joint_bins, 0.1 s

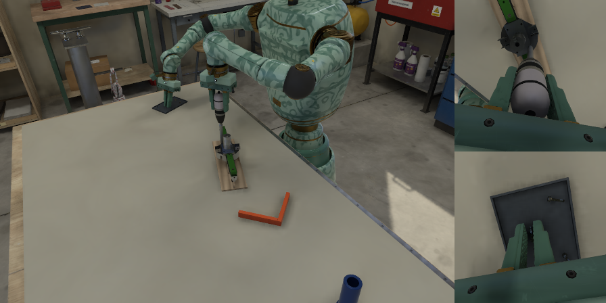R joints 76 65 -86 96 -123 66 -9, 532 -367 17, 25 12 -96, 41 -91 0, 10. L joints 101 36 -79 106 -131 124 64, 484 147 222, 1 0 -100, 61 -79 1, 36. Torso joints 256. Base. Camera 908 1126 779, -34 -75 -57, -90 44 -5

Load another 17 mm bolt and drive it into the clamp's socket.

128 128 128 128 128 128 128 23 128 128 128 128 128 128 128 2 128 128 128 128
